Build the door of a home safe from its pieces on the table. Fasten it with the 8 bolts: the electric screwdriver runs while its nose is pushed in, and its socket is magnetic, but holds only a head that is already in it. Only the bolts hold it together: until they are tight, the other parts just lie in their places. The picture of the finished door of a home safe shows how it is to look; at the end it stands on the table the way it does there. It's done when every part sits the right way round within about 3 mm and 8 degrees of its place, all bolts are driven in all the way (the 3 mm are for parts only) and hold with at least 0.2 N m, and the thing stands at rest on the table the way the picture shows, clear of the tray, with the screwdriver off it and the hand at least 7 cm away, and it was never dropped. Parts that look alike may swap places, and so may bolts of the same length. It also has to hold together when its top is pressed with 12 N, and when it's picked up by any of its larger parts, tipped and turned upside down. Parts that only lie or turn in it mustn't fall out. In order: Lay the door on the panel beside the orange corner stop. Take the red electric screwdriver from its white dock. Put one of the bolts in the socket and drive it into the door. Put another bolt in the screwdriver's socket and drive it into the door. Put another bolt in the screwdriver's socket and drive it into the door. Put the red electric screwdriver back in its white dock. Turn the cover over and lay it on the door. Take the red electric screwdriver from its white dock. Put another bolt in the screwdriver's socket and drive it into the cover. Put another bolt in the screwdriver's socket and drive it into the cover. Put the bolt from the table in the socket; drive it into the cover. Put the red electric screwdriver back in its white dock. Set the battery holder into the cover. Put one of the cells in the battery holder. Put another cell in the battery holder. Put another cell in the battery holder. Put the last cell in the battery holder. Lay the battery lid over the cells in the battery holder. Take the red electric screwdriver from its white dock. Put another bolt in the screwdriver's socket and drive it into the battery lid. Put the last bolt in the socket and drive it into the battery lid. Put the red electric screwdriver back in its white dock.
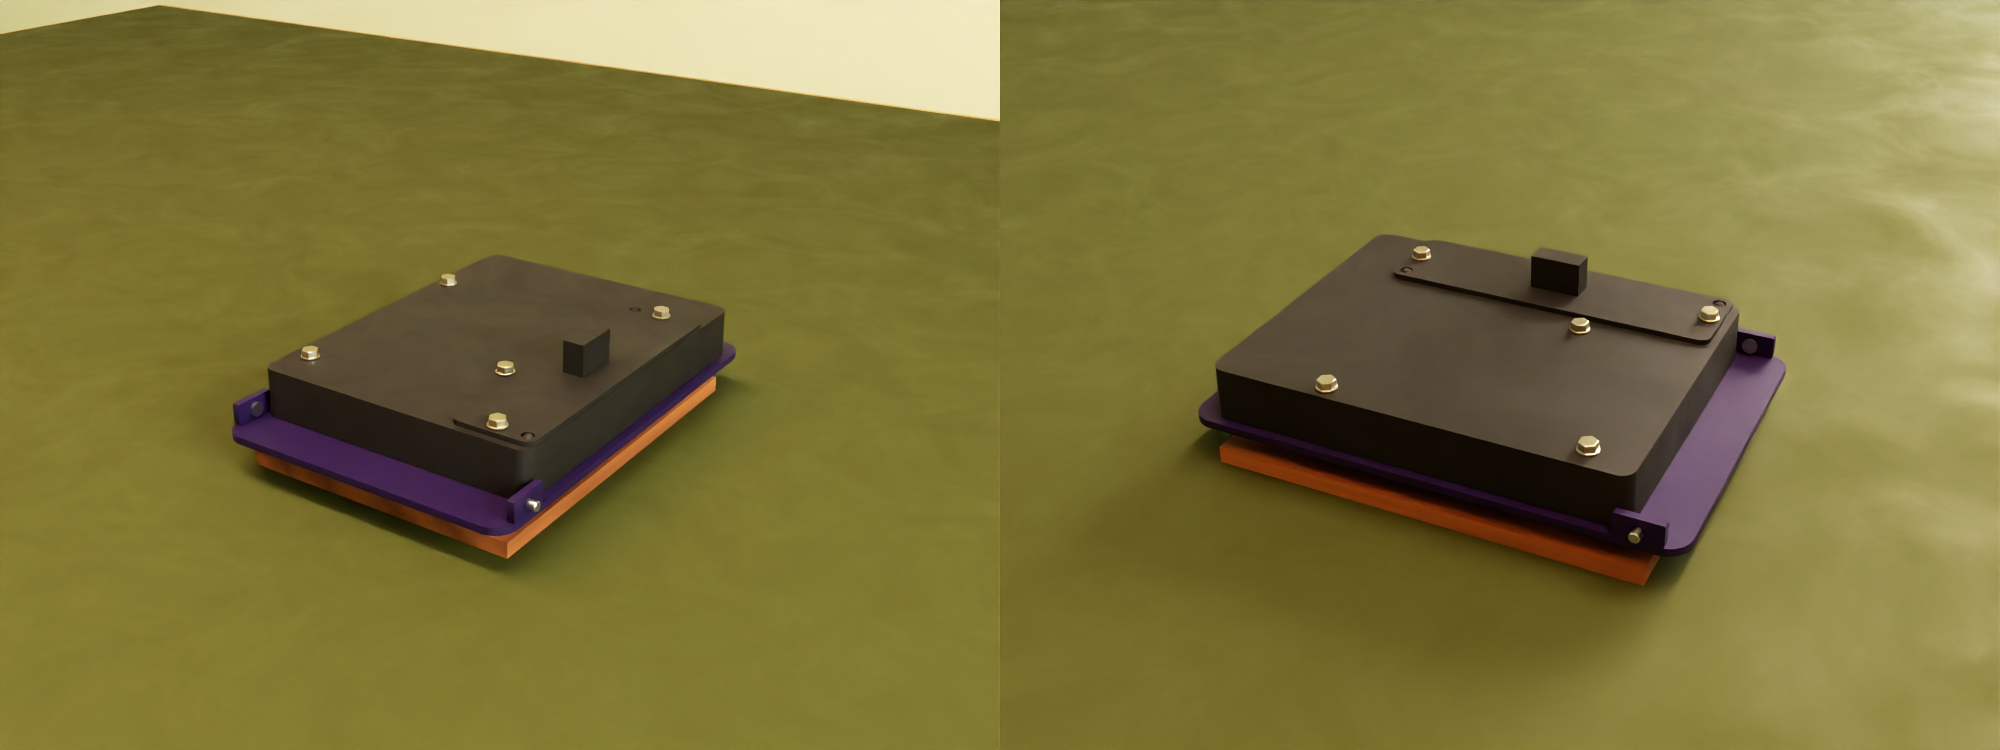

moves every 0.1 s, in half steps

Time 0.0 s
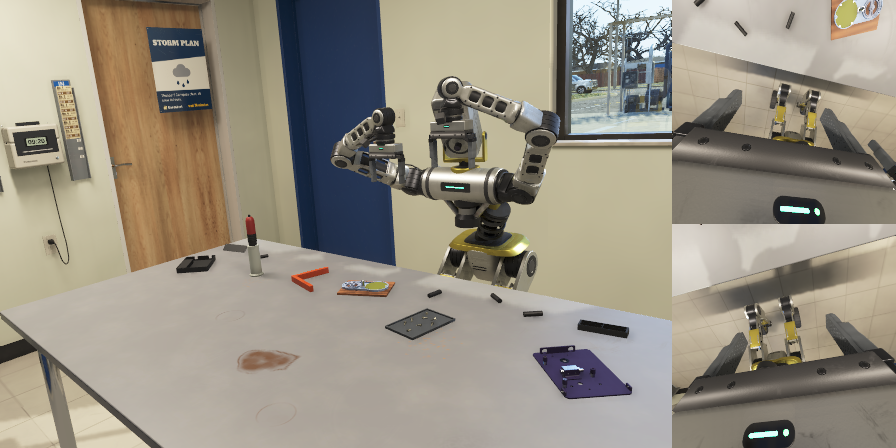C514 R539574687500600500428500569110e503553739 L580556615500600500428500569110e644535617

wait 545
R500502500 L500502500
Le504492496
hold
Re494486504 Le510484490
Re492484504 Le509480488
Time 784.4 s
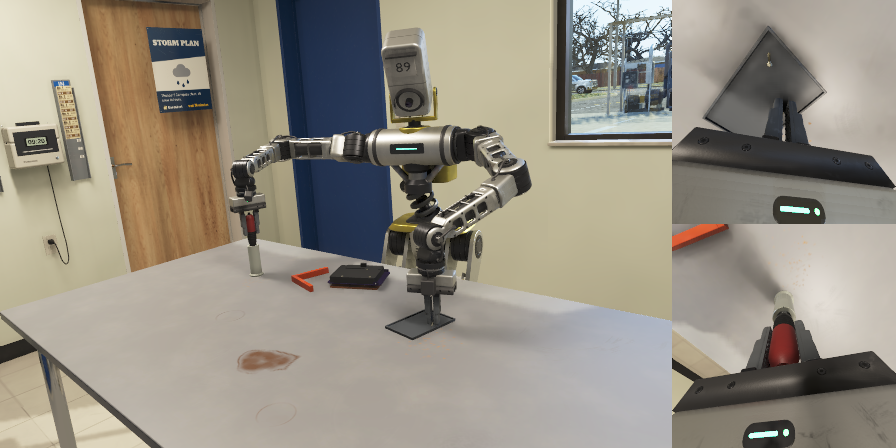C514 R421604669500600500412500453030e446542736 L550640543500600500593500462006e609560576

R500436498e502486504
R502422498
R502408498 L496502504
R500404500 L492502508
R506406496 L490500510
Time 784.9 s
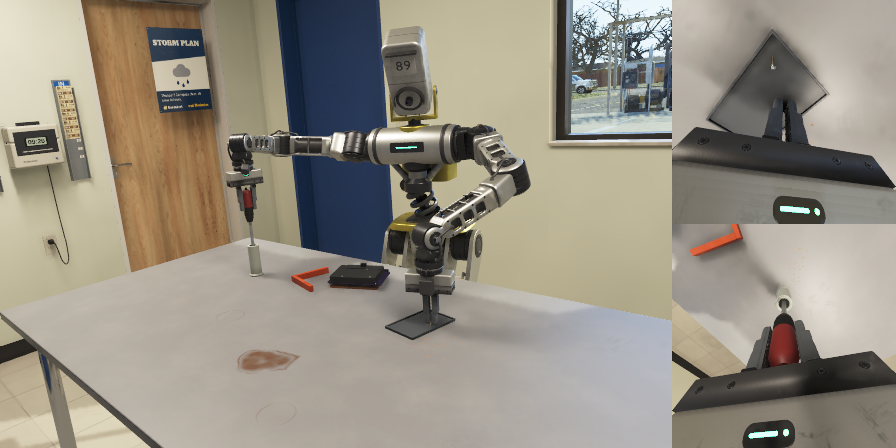C514 R421582669500600500412500453030e446538736 L549640544500600500592500462006e608560576

R518416491498500498500 L492500510500500500515
R537436480496498494500 L494500506500500500505
R557456469496498492500e497476484
R576476456496496490500
R590490448494496490500
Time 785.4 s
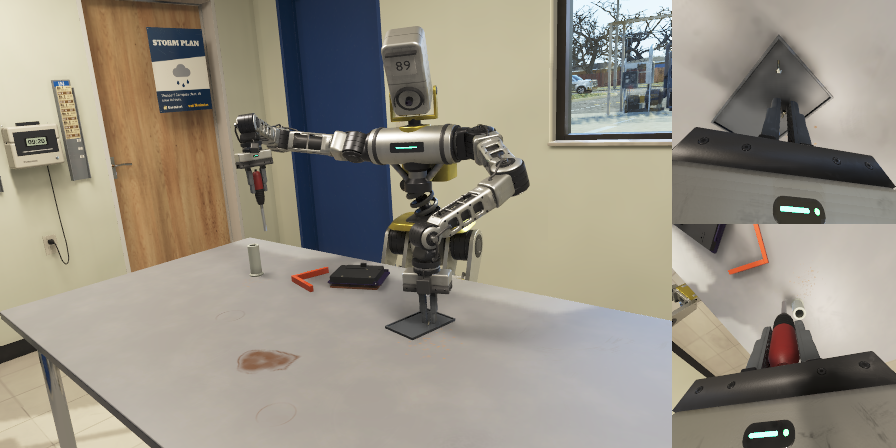C514 R433569662505600497413503451030e445533732 L548640545500600500592500462011e607560576

R597500443493496488500
R597502443493496486500
R599502443491494486500e496478466
R599502443491494486500
R599500443491496486500
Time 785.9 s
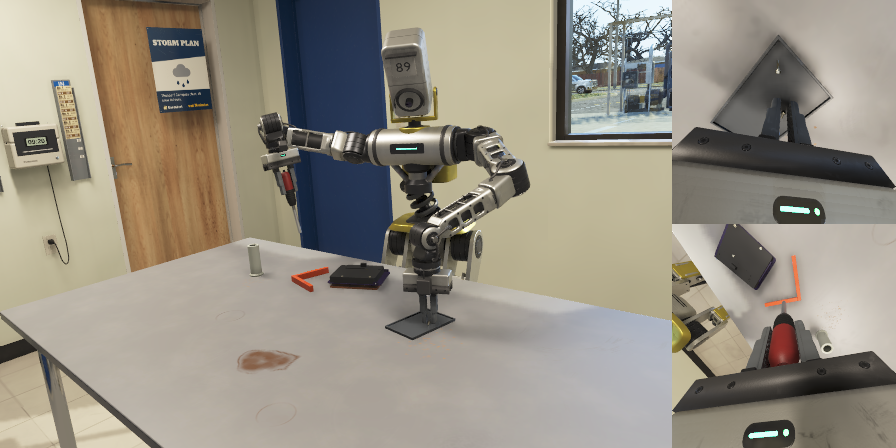C514 R462570646517598491416510447030e444528723 L548640545500600500592500462011e608560576

R597500441491496486500
R597500441491496486500e499472446
R597498441491496486500
R599498443491496486500
R599500443491496486500
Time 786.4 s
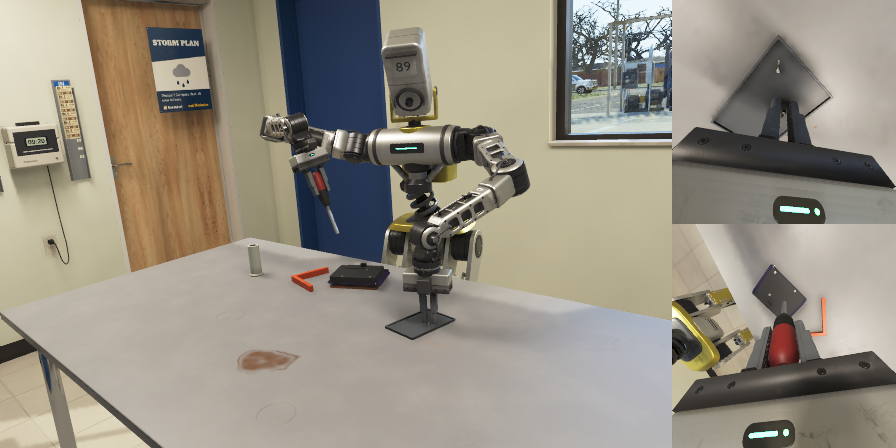C514 R488570632529595485420516443030e444522708 L548640545500600500592500462011e608560576

R599500441489496486500e511478429
R601502441489496486500
R599500441489496488500
R597500441489496488500e524488423
R590498446491496488500
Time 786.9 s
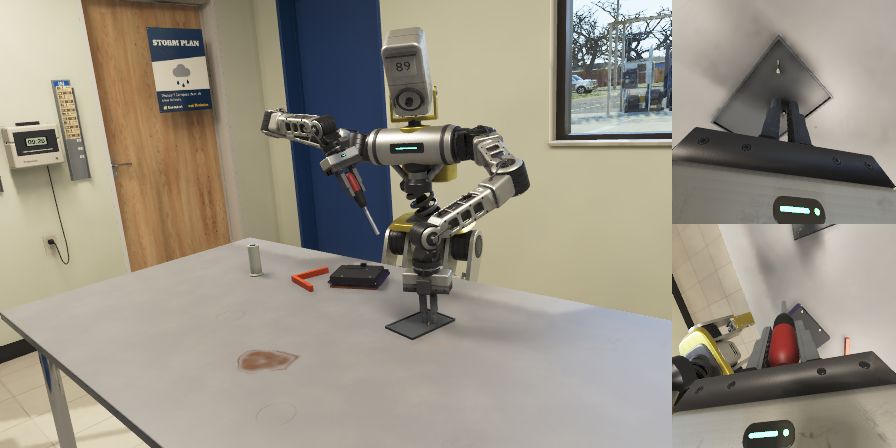C514 R511570618538590480423519439030e449517688 L548640545500600500592500462011e608560576

R578498452491496488500
R558496463494498490500e520494453
R539498476496498494500
R521498487496500496500
hold
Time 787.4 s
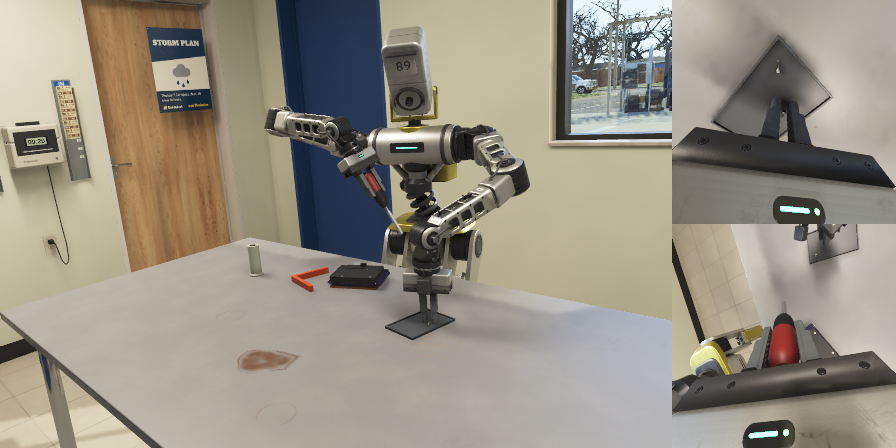C514 R526570610544587477426521436030e454516677 L548640545500600500592500462011e608560576

hold
hold
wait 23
L502500496
L500500490
L495500486
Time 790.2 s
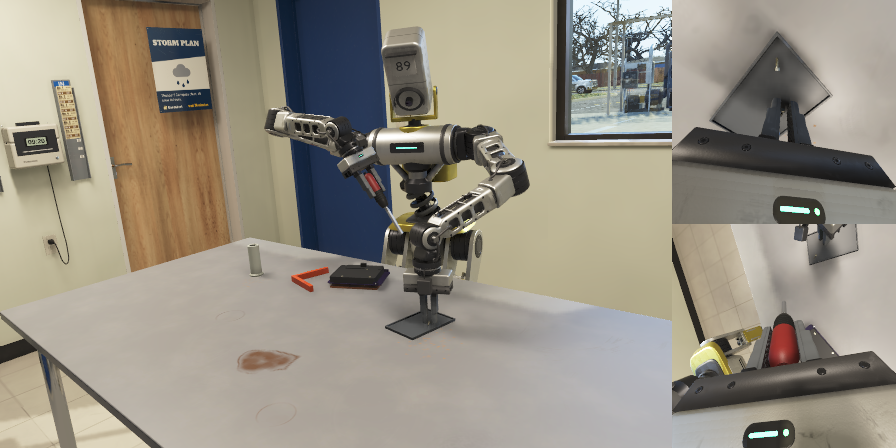C514 R526570610545586476426521436030e453516677 L548640544500600500593500462011e607560576

L493500484
L491500484
L493500484
L495502488
L496502492
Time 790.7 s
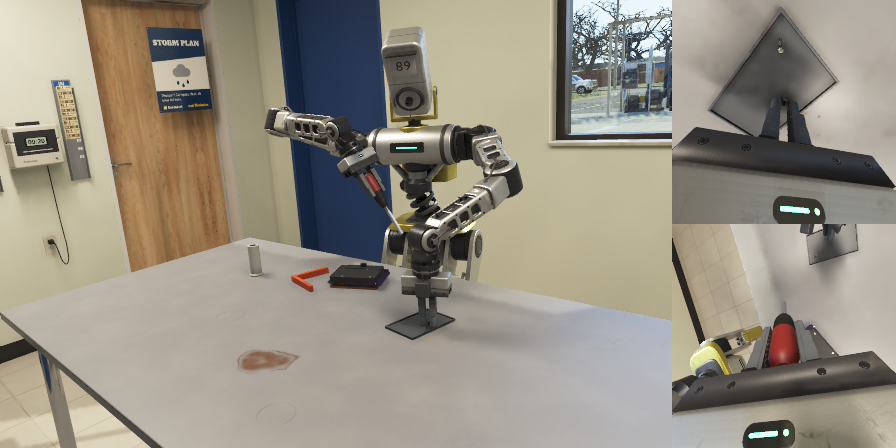C514 R526570610544586476426521436030e453516677 L546640540500600500592500462011e603561577

L498502498
L500502500
hold
L500502500500500500489
hold
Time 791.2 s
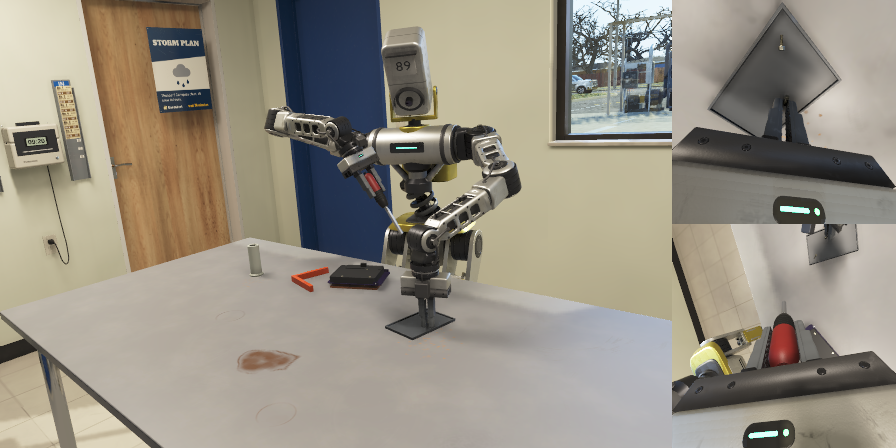C514 R526570610545586476426521436030e453516677 L546640540500600500592500462002e603561577

hold
hold
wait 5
L500500500
L500494502
L500486502
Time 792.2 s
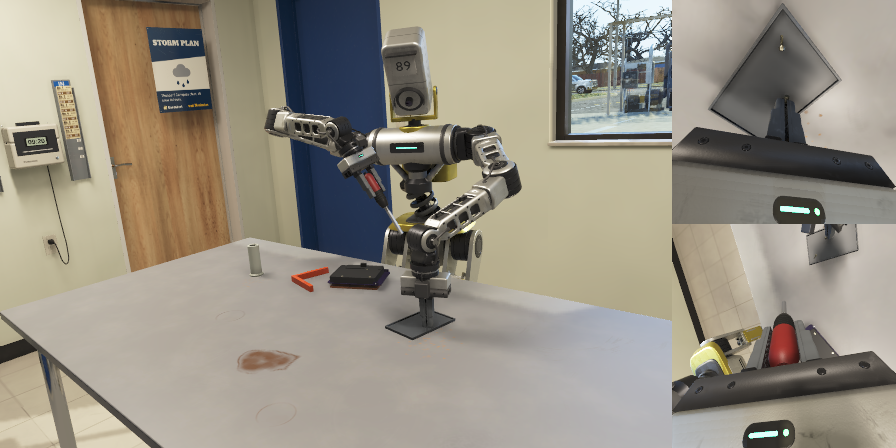C514 R526570610545586476426521436030e453516677 L546640540500600500592500462002e603561577

L500480500
L500482500
L500486500
L500492500
hold
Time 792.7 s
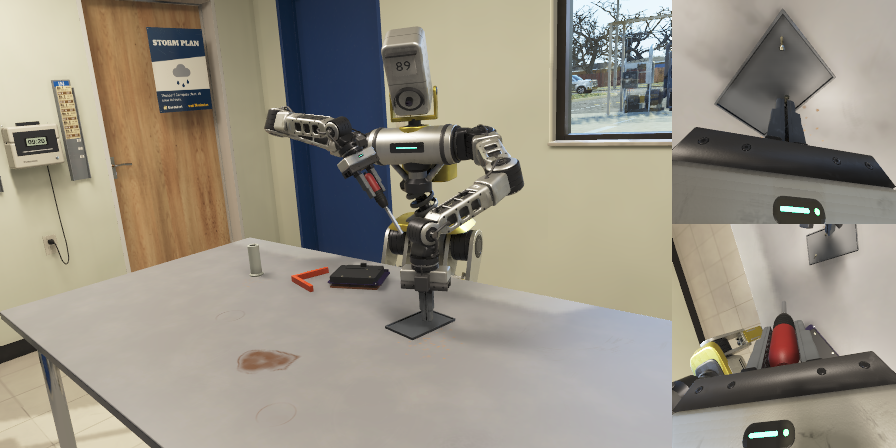C514 R526570610545586476426521436030e453516677 L546636540500600500592500462002e604559576

hold
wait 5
R502500500502502498500 L500496502500498500500
R502502498504508498500 L500490506502494502500
R502504496508516496500 L501484518504486506500
R504506496514526493500 L504480532509476512500e540486496
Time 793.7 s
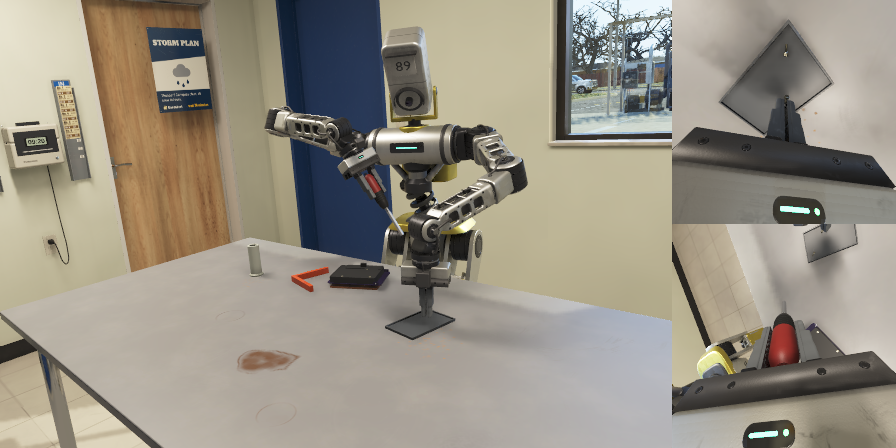C514 R526571610545586477421526444030e454516676 L546634543497600502595504469002e606558576

R506508496520536489500 L504478550513464515500
R506510494522544489500 L505476566519454519500
R506512494523548487500e514484493 L504476580525446523500
R508512494523546487500 L506476584529442523500
R510516492520540489500 L508478584531440523500
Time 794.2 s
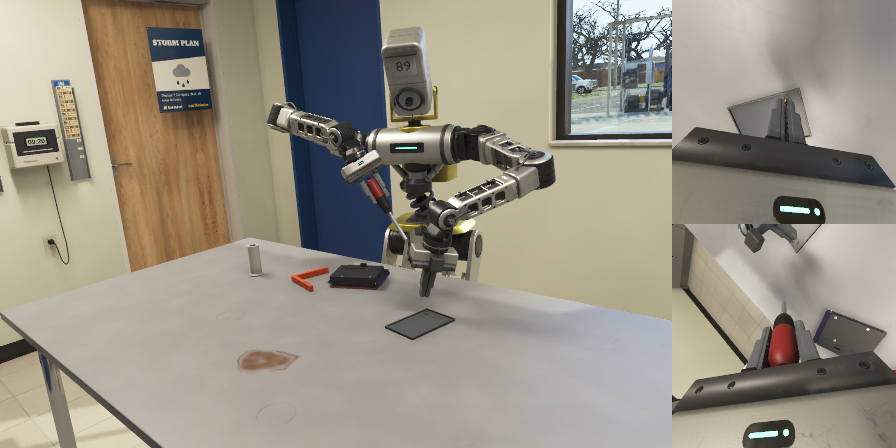C514 R528574608545587477411542485030e457513674 L547628561474595515596523517002e625557577

R512522491516532491500 L506476584535442520500e575498520
R512520493510522494500 L506478586539444518500
R508516496506510498500 L506476584543446516500
R506512498502504500500 L506476584545448516500
R506510498 L506476582547450514500
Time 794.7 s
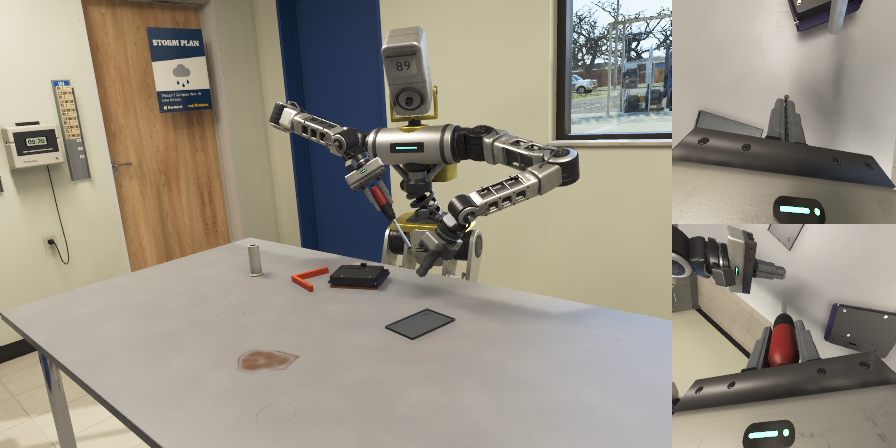C514 R530579606544587477411546501030e459512671 L548621584448581528569520569002e643557584

R506508498 L506478576545456512500
R504508498 L505480566541462510500
R502506498 L502484550532472506500
R502504500 L502488534522482505500
R502502500 L501494520514490503500
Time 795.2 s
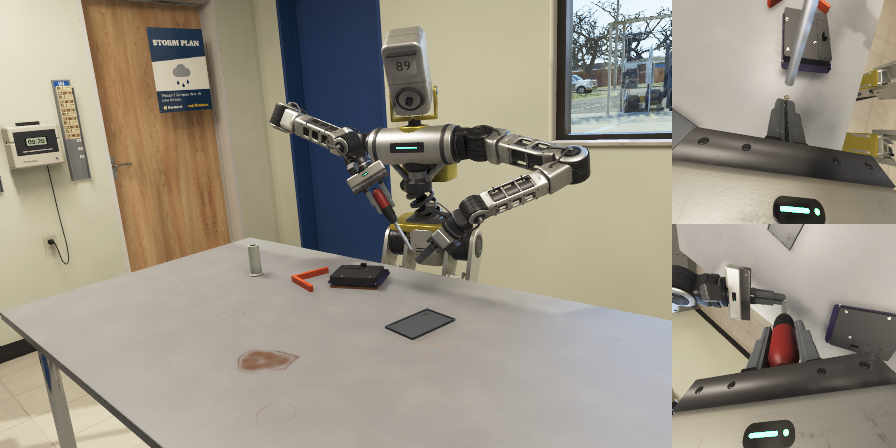C514 R531581606544587477411546501030e460513669 L549617598434568534546501589002e653557590

R502502500 L502498510
R502502500
R502502500502502500500 L500500500
R500500500
R500498500500500500500
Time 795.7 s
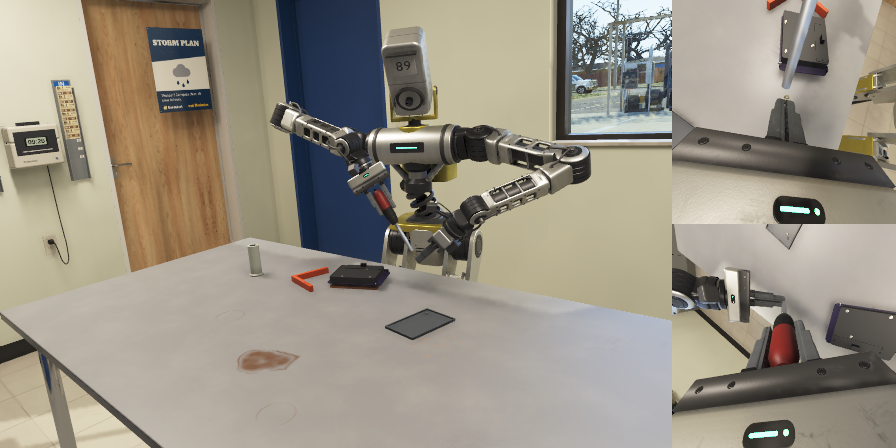C514 R532582606544587477411545502030e460513669 L549617598434567534546500589002e653557590

hold
R500498500
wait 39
R500506506498500496500
R501514512496500494500
R502516510
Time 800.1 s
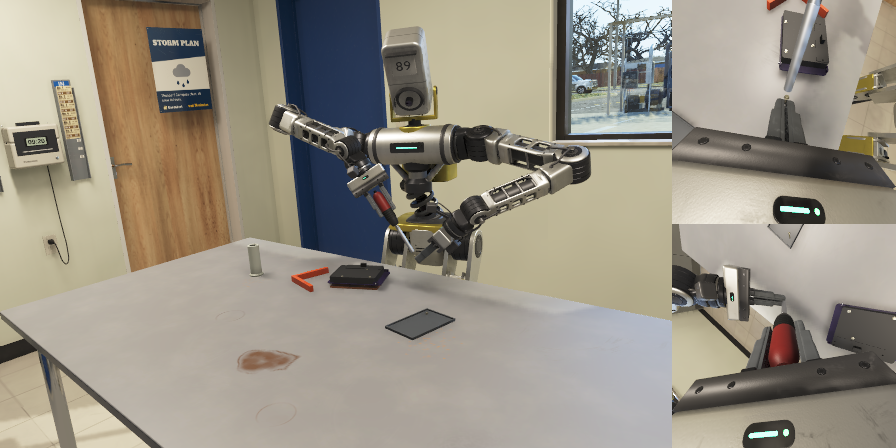C514 R532583607546585476412547501030e459514670 L549617598434567534546500589002e653557590

R504512502
R506508498500500498500
R504504498
R502502500 L500498500
R502502500498498502500e506492498
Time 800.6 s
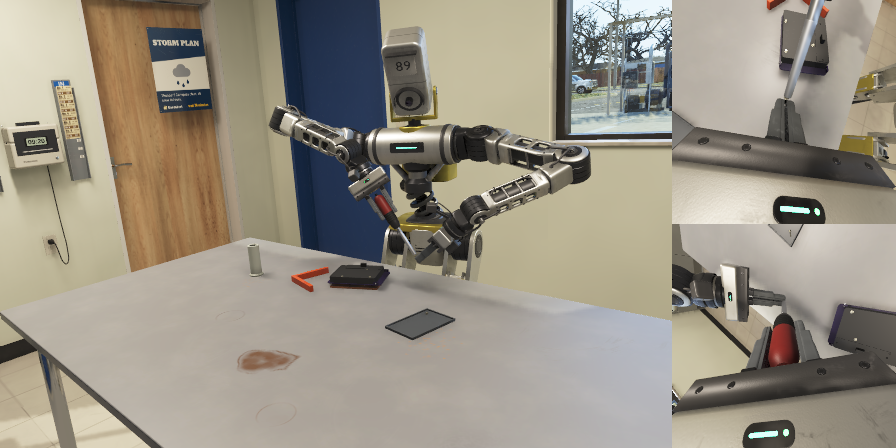C514 R533586607547585475413549501030e459515669 L549617598434567534546500589002e653557590

R502502500490482506500
R502500500480464511500
R500500500477454513500
R500500498475452513500
R500500498475452513500e494516500
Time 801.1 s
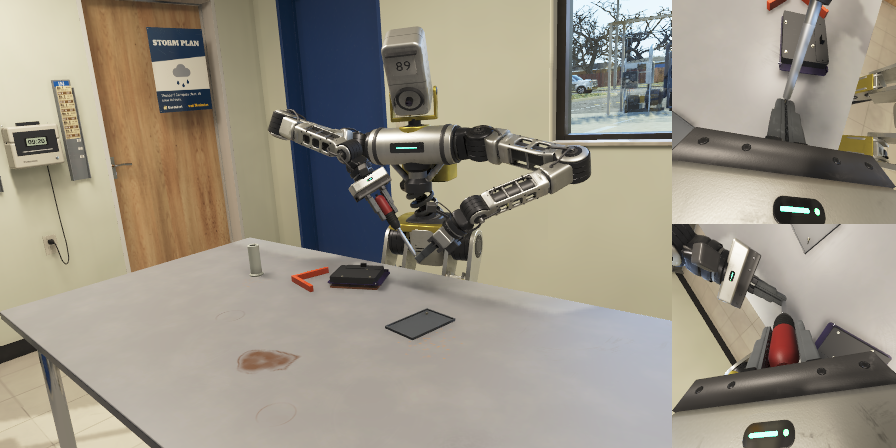C514 R533586607546585475415535462030e458518668 L549617598434567534546500589001e653557590

R500500500475452513500 Le498494498
R500498500473452513500
R500498502473452513500
R500500502475452513500
R500498502475452515500
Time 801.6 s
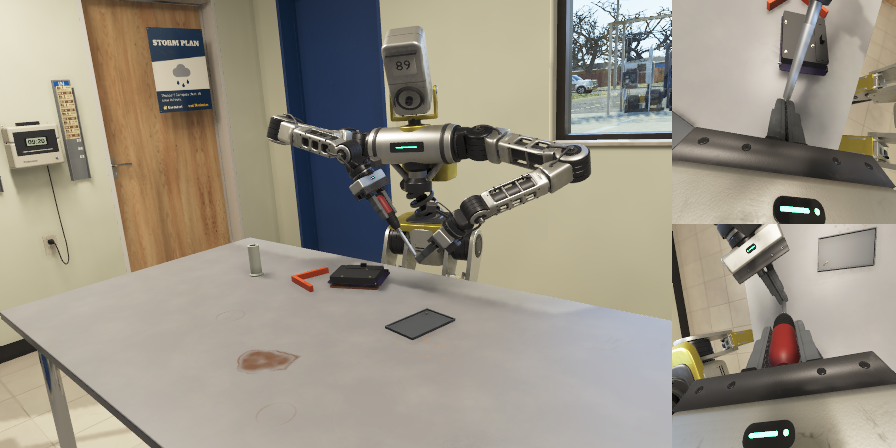C514 R533586607547585475435514426030e456522668 L549617598434567534546500589001e653556590

R500498500475452513500
R500498500475452513500
R500498500475452513500e500510500
R500498500475454513500
R502500500482470509500
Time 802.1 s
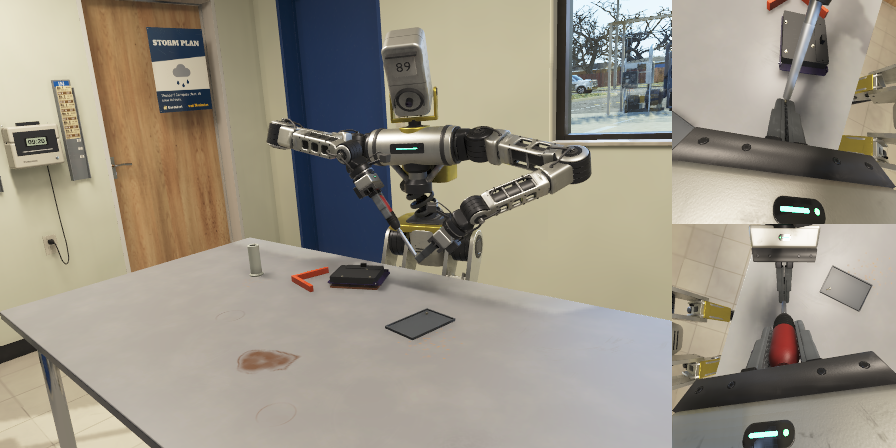C514 R533586607547585475473487405030e455526668 L549617598434567534546500589002e653557590

L500500500
R500500500500498500500
hold
R500500500500500500500
hold
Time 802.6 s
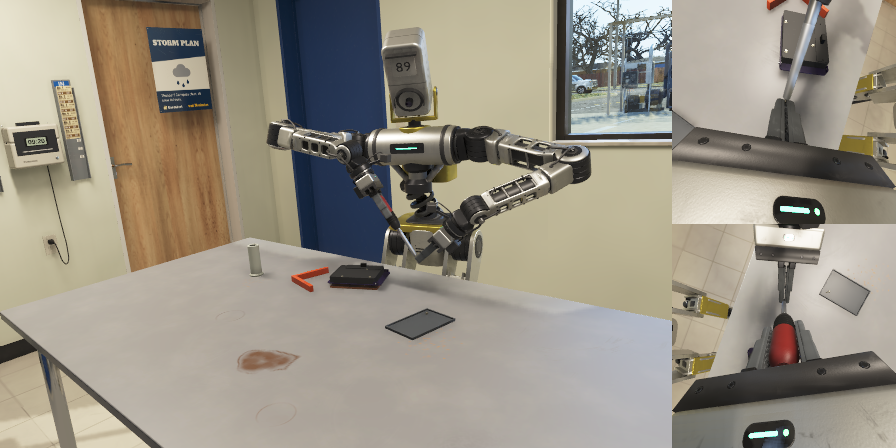C514 R533586607547585475478484404030e455526668 L550617598434567534546500589002e653557590

hold
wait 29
L500500500500500500514
L500500500500500500508
hold
hold
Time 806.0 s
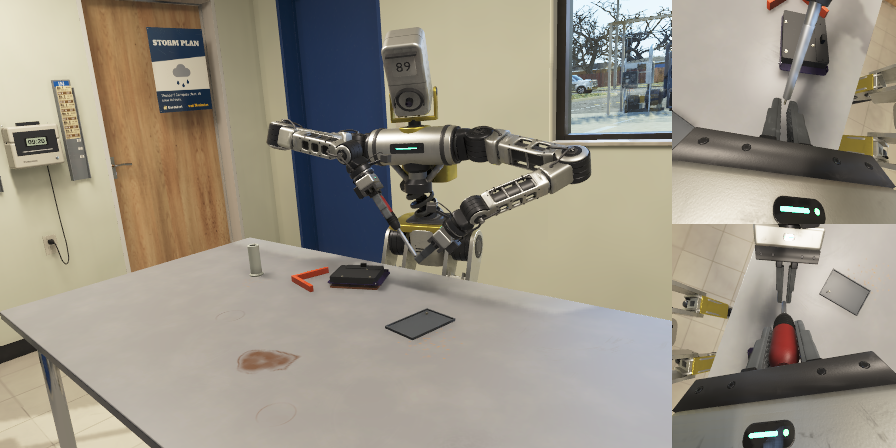C514 R533586607547585475478484404030e455526668 L549617598434567534546500589010e653557590

hold
R500496502
R496492504
R488486509500500502500 L506498498500498500500
R479484517502500506500 L512496493
R466486534507500512500 L515494483504492494500
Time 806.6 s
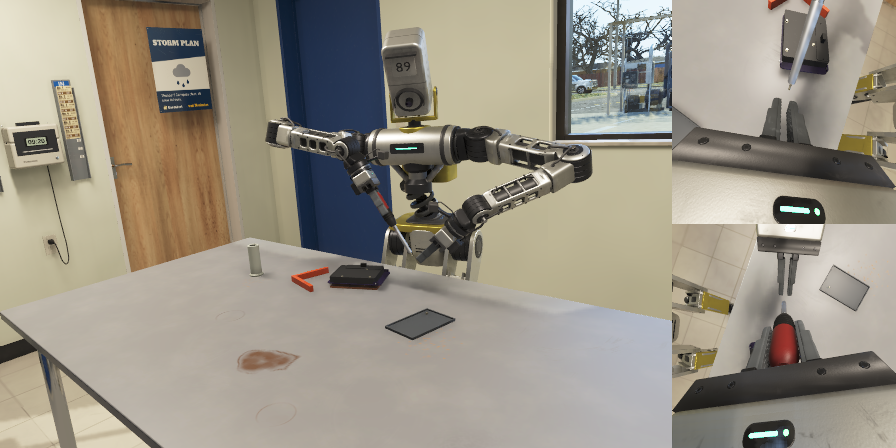C514 R530584610544587476478485404030e454525670 L551616597434567533544499590010e654557591

R452492550509500518500e488474539 L515496473507484484504
R439500565513500523500 L510502463513474473500
R430506577517500529500 L504508456518464467500
R424510584520500533500e490472549 L498514452522454461500e467490476
R424512584520500535500 L494518450522448457500
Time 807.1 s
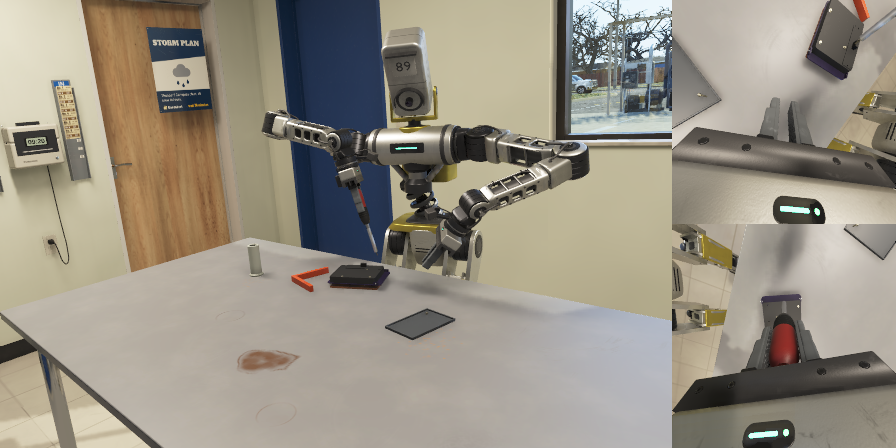C514 R512585628521597489481493402030e450518682 L553618586446580526511476596014e651554588

R430514577517500531500 L490520450520444455500
R439518567515500527500 L490520450518440457500
R454524550511500522500e497494520 L490518448514438459500
R470530533509500516500 L492518448512436459504
R483532517 L492518450510436461500
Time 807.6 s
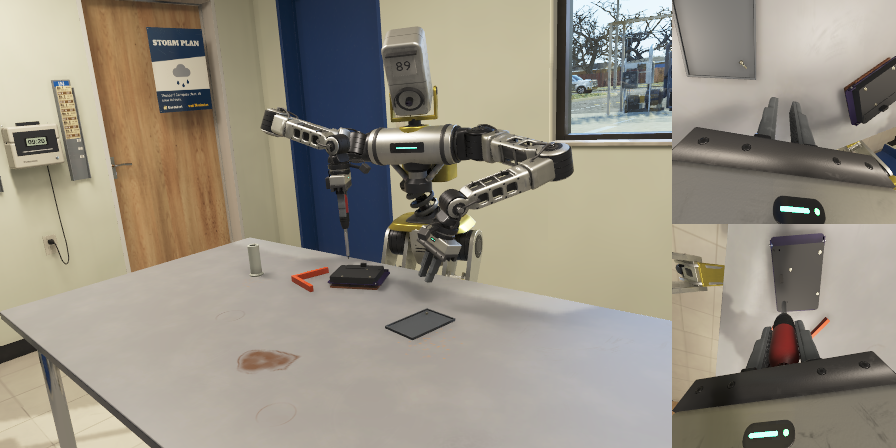C514 R500591642501600499482499402030e448516690 L550623573468594515449470581018e637553580

R492530506 L492518450506434464500e439490479
R498522502 L492518450500432466500
R502514500 L492516452498434468500
L492518456497438470500
L492520458495442474503
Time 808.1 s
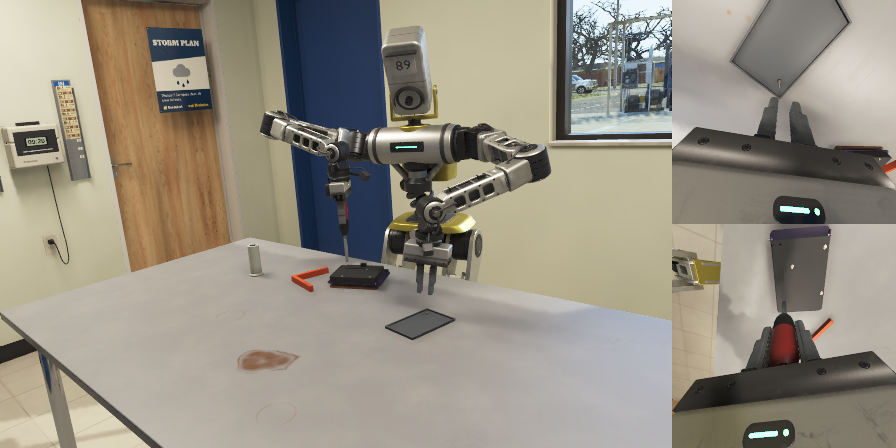C514 R499596642501600500482500402030e448518688 L548628560492600503407491536018e621552576

L495526468495454480500e450502494
L497532478495470486500
L499532488498484494500
L502532496500494498503
L500524500500498500495
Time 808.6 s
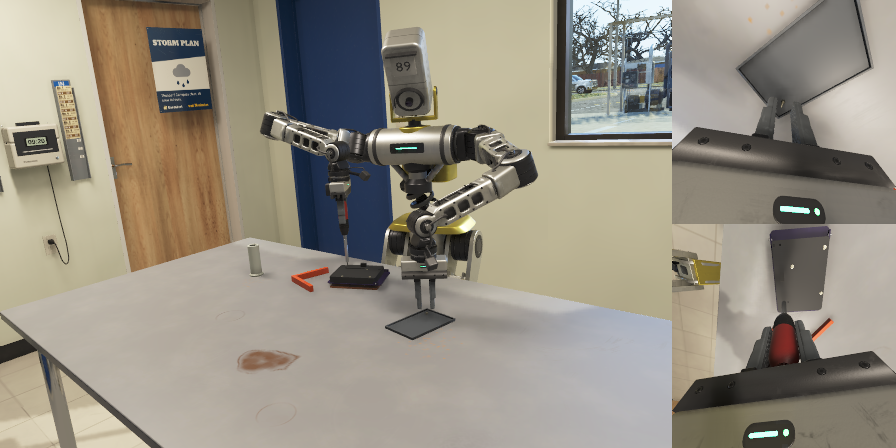C514 R499596642501600499482500402030e448519689 L548636556500600501401500517016e612555575

L498516500
L500508500
hold
hold
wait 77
L500500500500500500496
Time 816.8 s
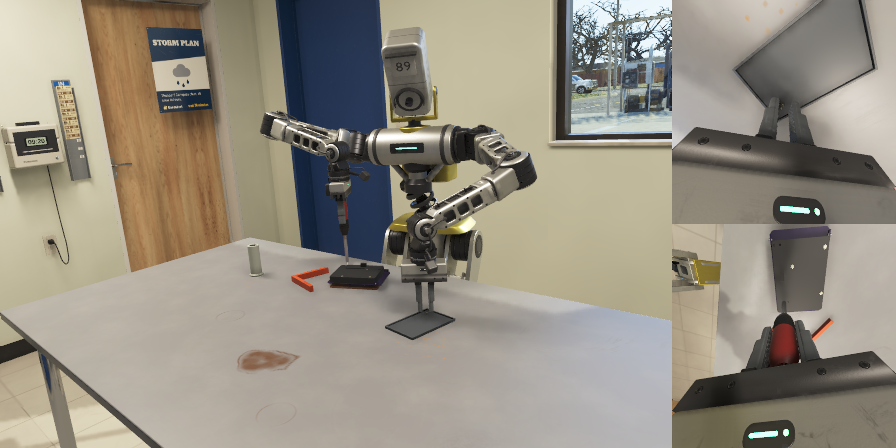C514 R499596642501600500482500402030e448519689 L547637556500600500401500517016e611556575

R498502502 L502502500
R498504502 L504504500
R500504502 L504506500498500500500
R500502502 L500508498
R500502500 L500508498
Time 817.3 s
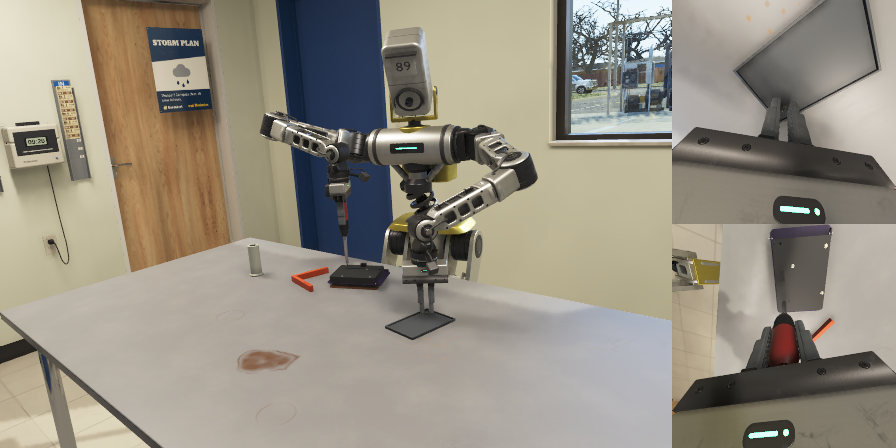C514 R499597643501600500482500402030e448519689 L548639556500600500401500517012e612556575

R500502500 L500508500
L500508502
L500506502
hold
hold
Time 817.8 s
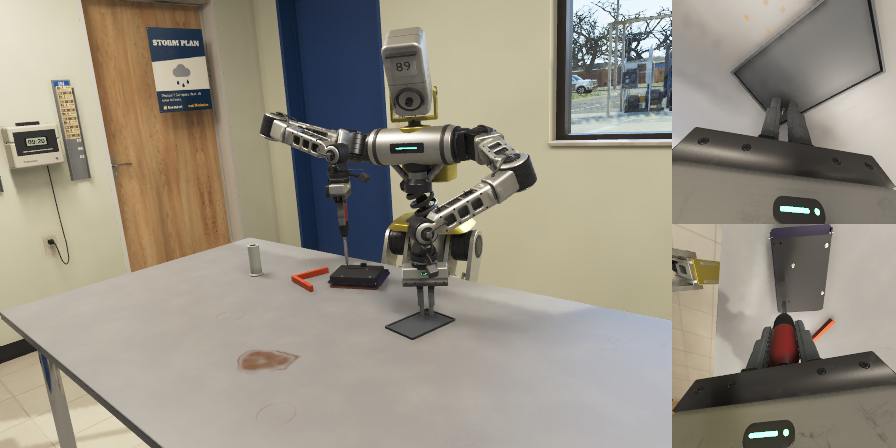C514 R499597643501600500482500402030e448520689 L548640556500600500401500516012e611557576

L500500500
hold
hold
R500500500
R500502500
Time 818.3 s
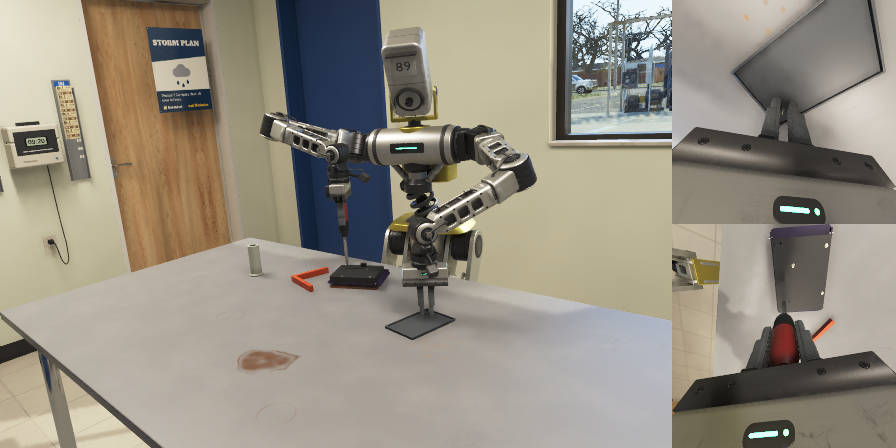C514 R499597643501600500482500402030e448520689 L548640556500600500401500516012e611557576

R500504500
hold
hold
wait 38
R500502500
R500506500 L500500500500500500488
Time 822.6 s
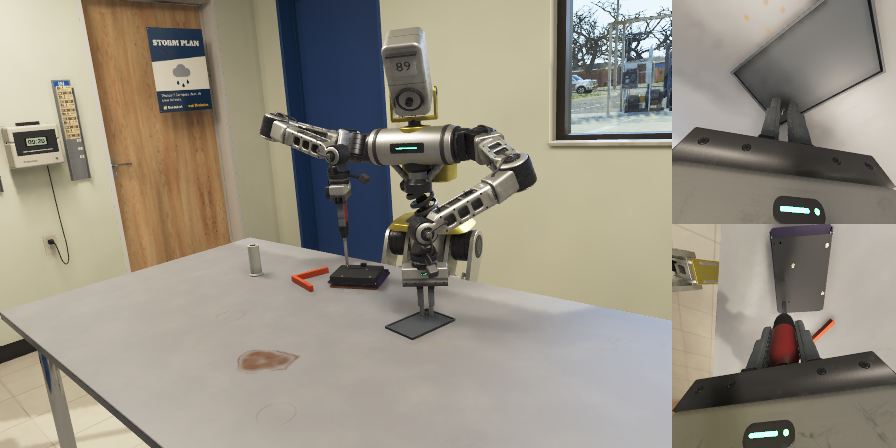C514 R499598643501600499482500402030e447520689 L548640556500600500401500517012e611557576

R502508500
R500510500
R500512500 L500502498
R500510500500500500500 L500500496
L497500488
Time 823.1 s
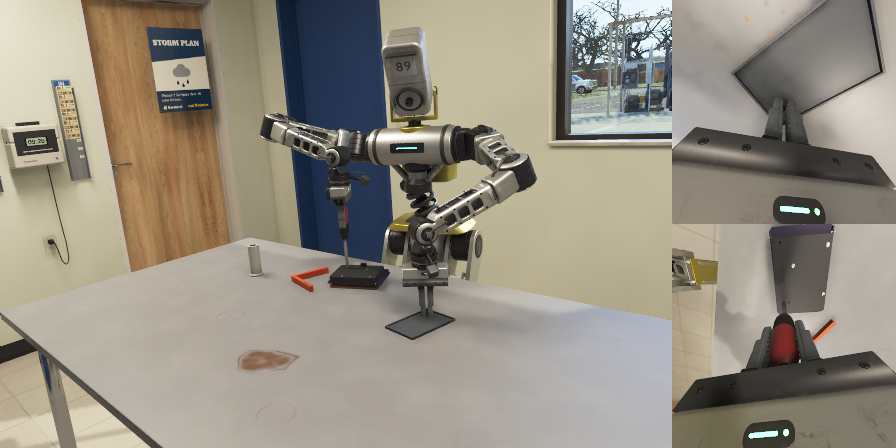C514 R499599643500600500482500402030e448521688 L548640556500600500401500516006e611557576

R500508500 L497500482
L497500480
L497500480500500500514
L497500486500500500505
hold
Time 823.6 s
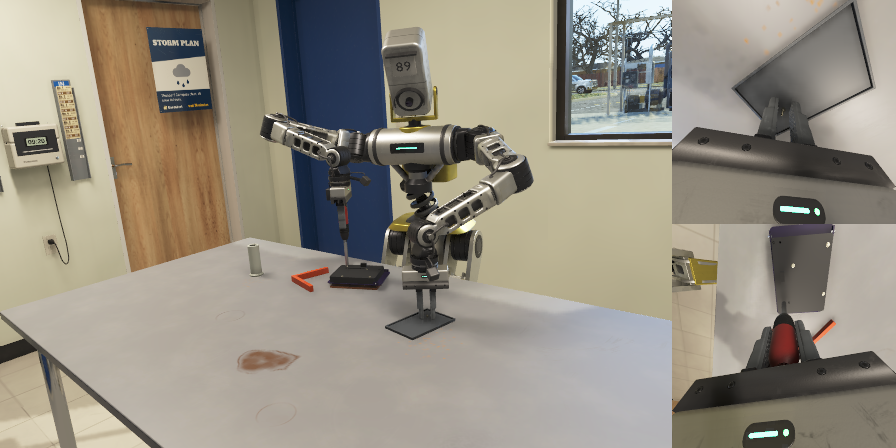C514 R499599643500600500482500402030e448521687 L547640551500600500401500516017e609558576

hold
hold
hold
R500508500
hold
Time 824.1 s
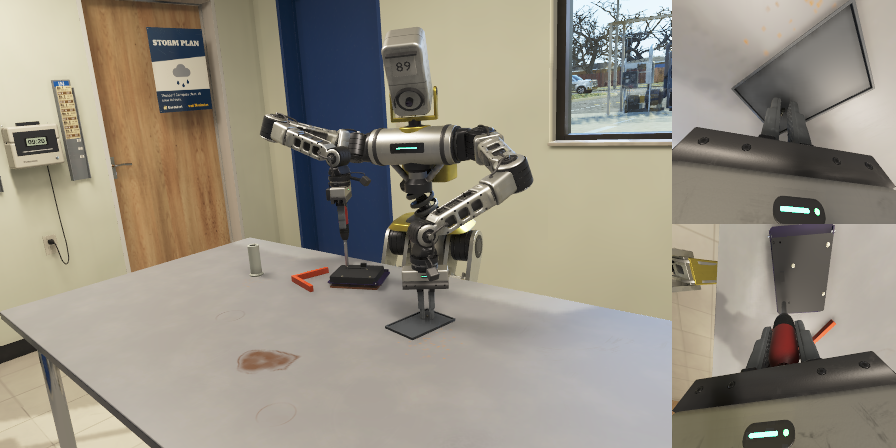C514 R499599643500600500482500402030e448521687 L547640551500600500401500516011e609558576

hold
hold
hold
hold
hold
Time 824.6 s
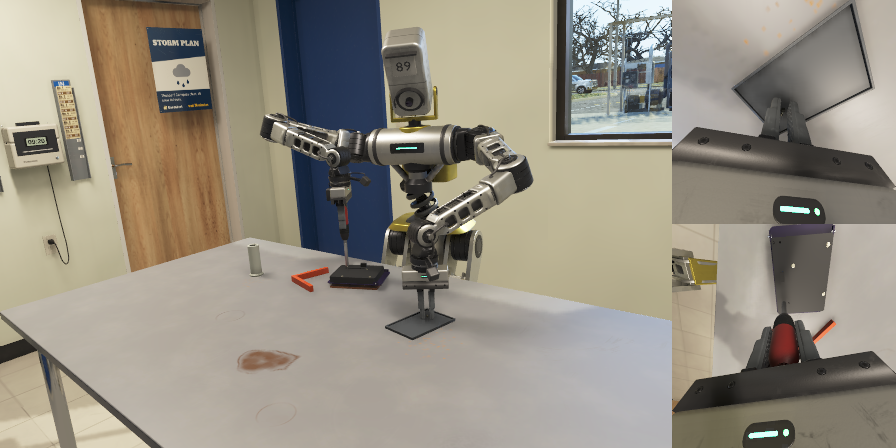C514 R499600643500600500482500402030e448521687 L547640551500600500401500516011e609558576

R500508500
hold
hold
hold
hold
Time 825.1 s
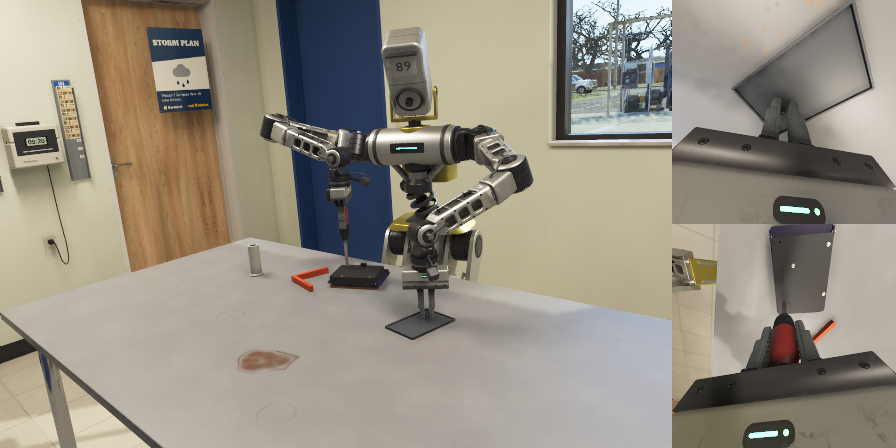C514 R499600643500600500482500402030e448521687 L547640551500600500401500516011e609558576

R500508500
hold
hold
hold
hold
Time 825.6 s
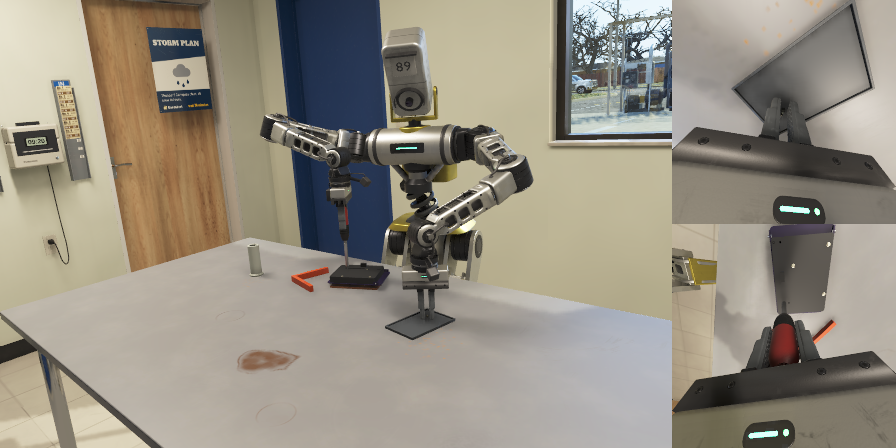C514 R499600643500600500482500402030e448521687 L547640551500600500401500516011e609558576

R498508502
hold
hold
R500506500
hold
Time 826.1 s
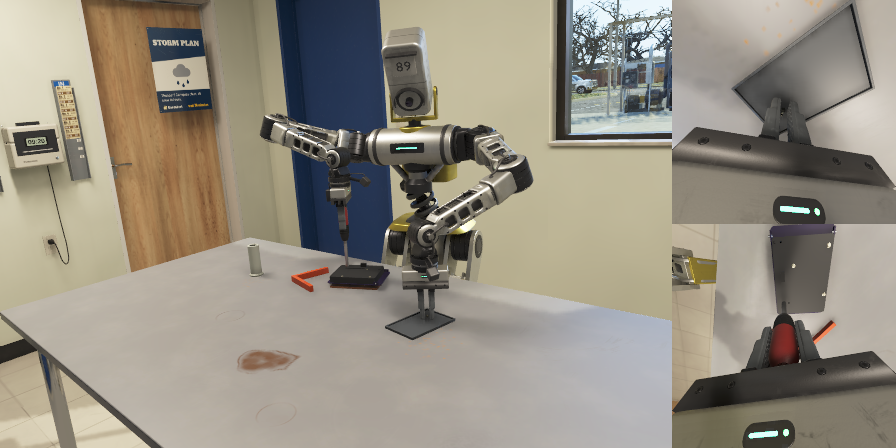C514 R499600643500600500483500401030e447521687 L547640551500600500401500516011e609558576

hold
hold
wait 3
R500502500
R500496500e502492500
R500496500500496500500
